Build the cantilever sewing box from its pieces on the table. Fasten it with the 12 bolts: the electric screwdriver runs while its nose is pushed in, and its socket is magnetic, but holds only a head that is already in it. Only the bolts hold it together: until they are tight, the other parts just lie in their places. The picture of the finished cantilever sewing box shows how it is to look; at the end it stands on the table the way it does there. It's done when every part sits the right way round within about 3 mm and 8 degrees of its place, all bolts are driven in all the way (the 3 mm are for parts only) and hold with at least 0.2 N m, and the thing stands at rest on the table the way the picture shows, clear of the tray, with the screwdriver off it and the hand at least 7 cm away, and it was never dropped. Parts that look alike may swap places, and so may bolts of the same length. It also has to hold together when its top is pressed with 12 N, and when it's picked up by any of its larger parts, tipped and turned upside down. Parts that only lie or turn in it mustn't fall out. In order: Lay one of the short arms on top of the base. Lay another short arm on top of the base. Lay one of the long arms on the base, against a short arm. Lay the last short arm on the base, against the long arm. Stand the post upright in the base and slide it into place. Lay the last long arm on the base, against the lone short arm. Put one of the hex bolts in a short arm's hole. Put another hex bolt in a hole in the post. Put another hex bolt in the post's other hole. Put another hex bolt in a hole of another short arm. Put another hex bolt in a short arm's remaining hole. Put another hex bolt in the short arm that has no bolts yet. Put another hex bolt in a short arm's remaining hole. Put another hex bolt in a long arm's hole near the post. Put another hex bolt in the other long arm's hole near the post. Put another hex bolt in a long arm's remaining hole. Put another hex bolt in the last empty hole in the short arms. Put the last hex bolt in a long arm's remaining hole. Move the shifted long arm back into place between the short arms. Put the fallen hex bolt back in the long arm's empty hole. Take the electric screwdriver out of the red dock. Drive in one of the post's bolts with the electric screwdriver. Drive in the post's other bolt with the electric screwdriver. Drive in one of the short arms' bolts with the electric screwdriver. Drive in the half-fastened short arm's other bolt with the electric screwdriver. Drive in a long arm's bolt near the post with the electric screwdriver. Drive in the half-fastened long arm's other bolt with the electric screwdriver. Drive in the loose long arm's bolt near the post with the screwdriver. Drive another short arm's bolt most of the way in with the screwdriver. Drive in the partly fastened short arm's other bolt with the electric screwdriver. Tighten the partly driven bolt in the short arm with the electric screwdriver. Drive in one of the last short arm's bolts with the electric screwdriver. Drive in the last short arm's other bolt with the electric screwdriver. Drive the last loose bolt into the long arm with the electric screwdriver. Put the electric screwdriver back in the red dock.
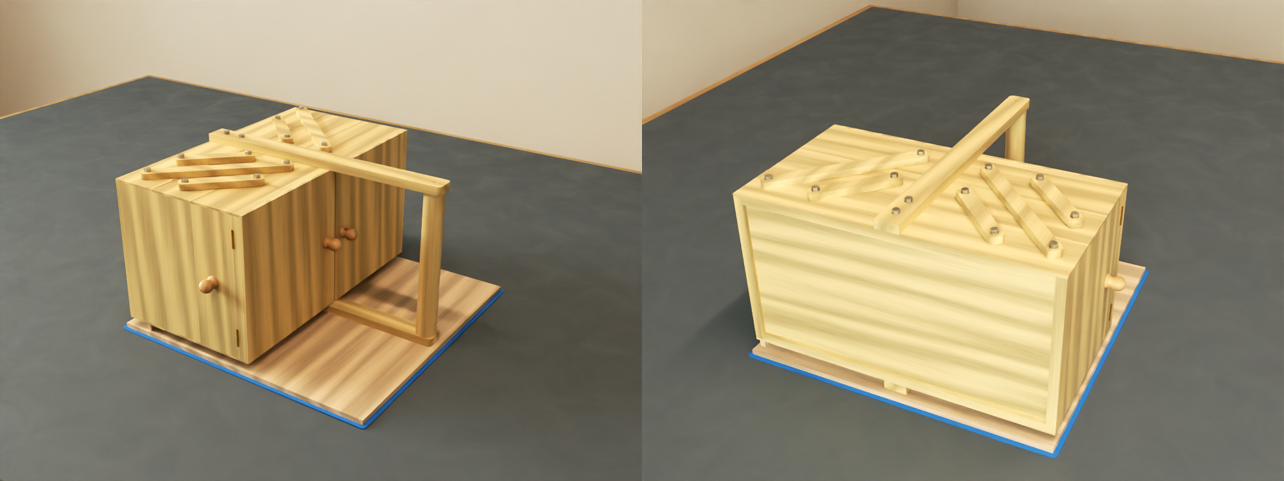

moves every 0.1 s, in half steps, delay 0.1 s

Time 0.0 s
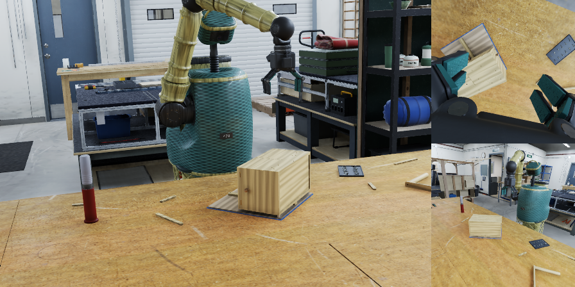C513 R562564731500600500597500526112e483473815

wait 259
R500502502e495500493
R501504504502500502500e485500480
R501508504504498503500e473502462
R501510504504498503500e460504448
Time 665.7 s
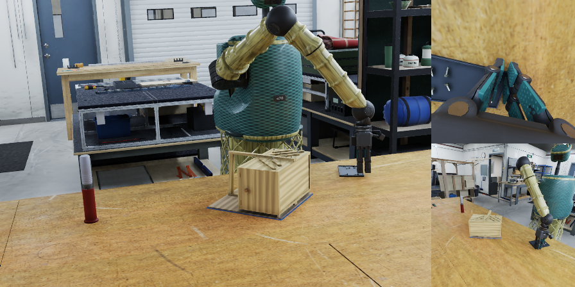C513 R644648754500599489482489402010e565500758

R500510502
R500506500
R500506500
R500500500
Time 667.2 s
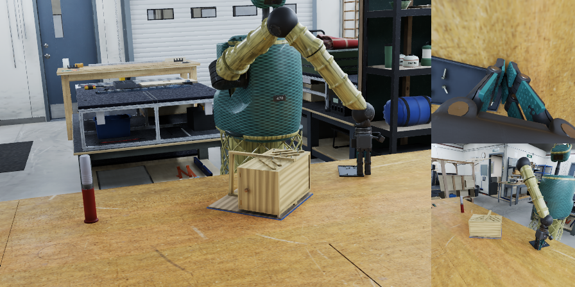C513 R644649754500599489483489402008e566501758

hold
R499500504
R499498504
R499498506
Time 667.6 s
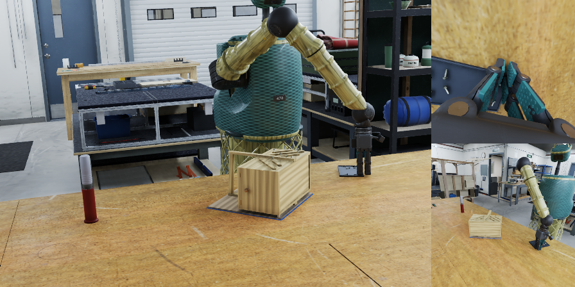C513 R644649755500599489483489402008e566501758

R499498506
R499500506
R499500504
hold
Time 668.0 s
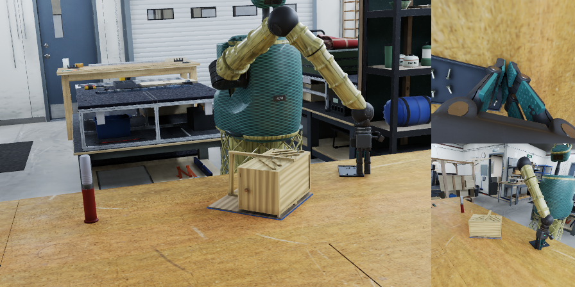C513 R644649756500599489483489402008e566500759

R500498500500500500503
hold
hold
hold
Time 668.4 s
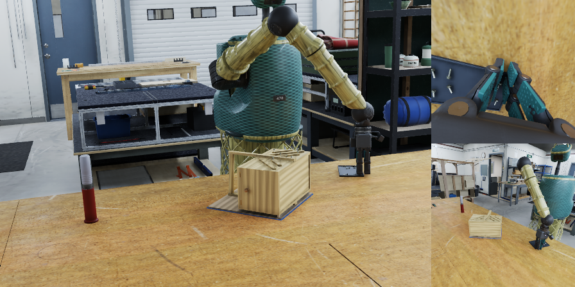C513 R644649756500599489483489402011e566500759

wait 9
R500494502
R500490502500498498505
R500484500505492495500
R500482500507486491512
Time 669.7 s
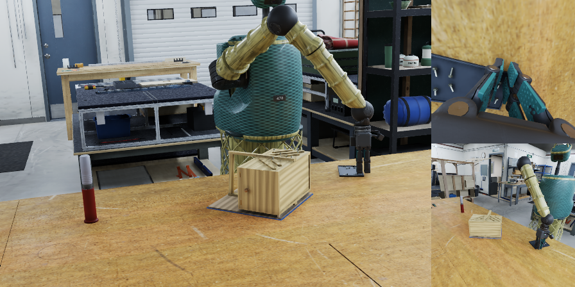C513 R644648756501599489484489402016e566499759

R498482500512482487500
R498484502512482487500
R498488502510484489504
R500494502507490493500
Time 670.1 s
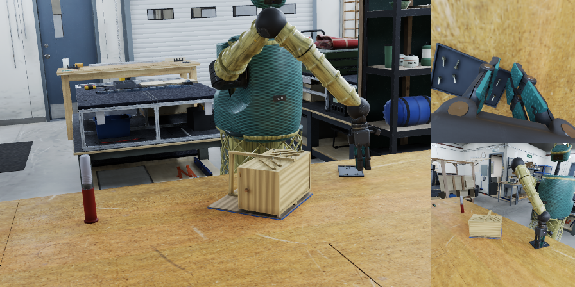C513 R644644756510599497496498400027e554501752

hold
hold
hold
hold
hold
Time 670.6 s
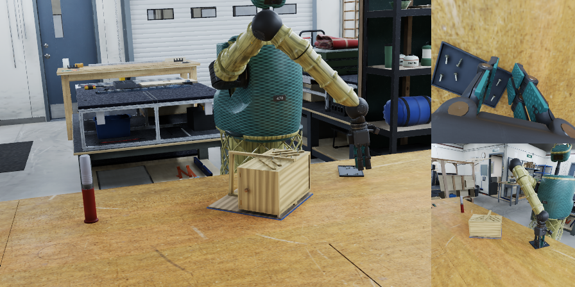C513 R644644756512599500499500400027e550503750

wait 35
R500498500
R502494500
R502492500500502502500
R502490500497504504500
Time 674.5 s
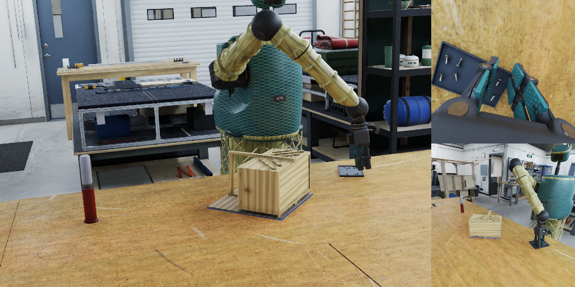C513 R644643756512599500499500400027e550503750

R502488500495508505500
R502486498493512507500
R500488498493516509500
R500496498493516509500
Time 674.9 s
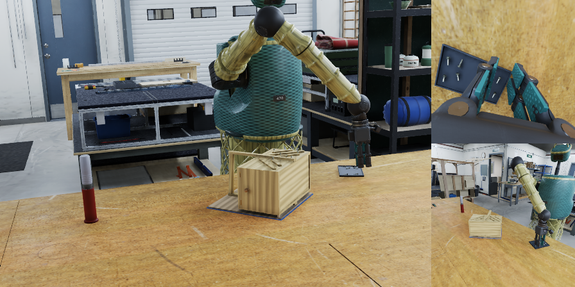C513 R644641756508600496493497400027e553499753

R502504498491516509500
R500510498493514507500
R500512500495510505500
R500514498496506503500
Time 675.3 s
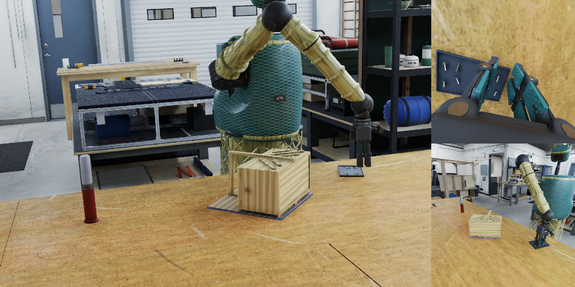C513 R644641756501600490482491402027e561496759

R500512498
R502508500
R500506502
hold
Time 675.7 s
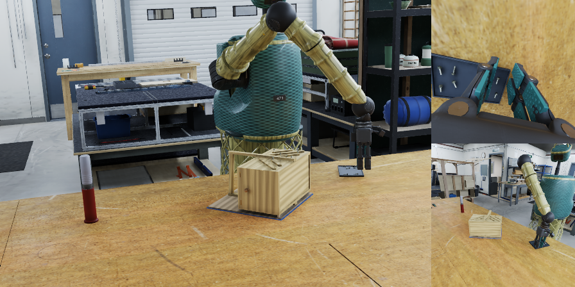C513 R644644755500599488479488403027e565496760

hold
hold
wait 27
R500500500500500500495
R500502500
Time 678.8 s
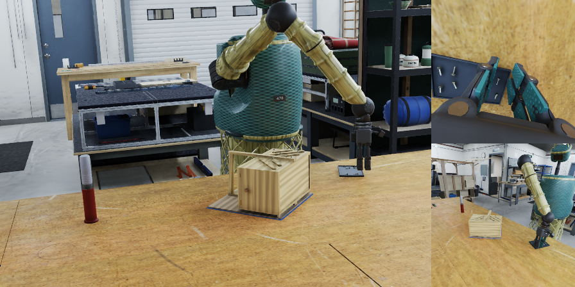C513 R644644755500599488479488403027e565497760

R500504500500500502491
R500508498
R500510498
R500510500500500500496
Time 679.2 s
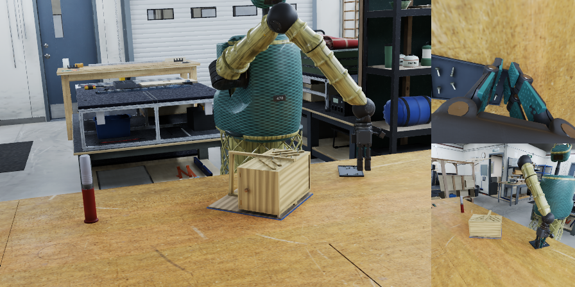C513 R644645755499599488480488403014e566497760

R500510500
R500510500
R498510502
R498508502
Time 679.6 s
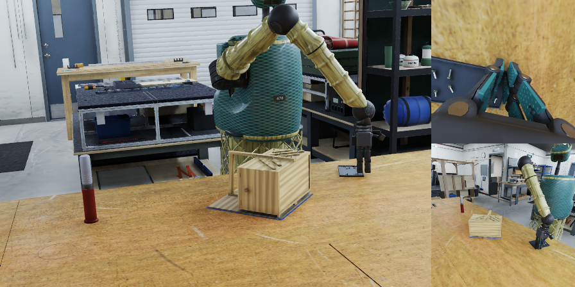C513 R644648755499599488479488403010e567499760

R500508500
R500506498
R500504500
R500502500
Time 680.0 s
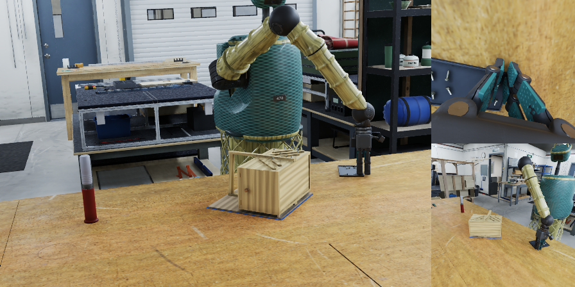C513 R644649755499599488479488403010e568500760

R500502502
R500502500500500500503
R500500500
hold
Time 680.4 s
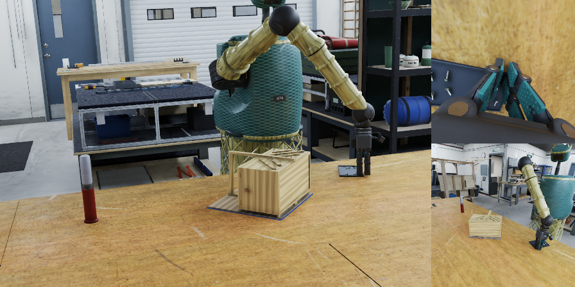C513 R644650755499599488480488403013e568500760

R500500500500500500496
hold
hold
hold
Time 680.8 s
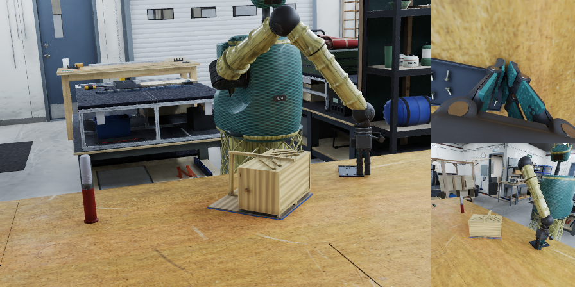C513 R644650755499599488480488403008e568500760

hold
hold
R502500502
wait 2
R500500502
